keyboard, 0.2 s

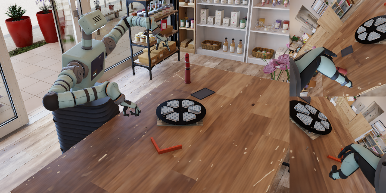R -126 856 1345, 0 100 1, 99 0 -11, 18, tips 14 18 91, 14 60 92, 5 36 62. L 80 712 1962, 0 100 0, -89 0 46, 59, tips 13 10 103, 13 -88 104, 5 -37 62. Base. Camera 1007, -3 48 88, 100 7 0

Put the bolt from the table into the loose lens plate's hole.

R> d1 w2 L> d1 f1 w2 B 0 -4 -0.3
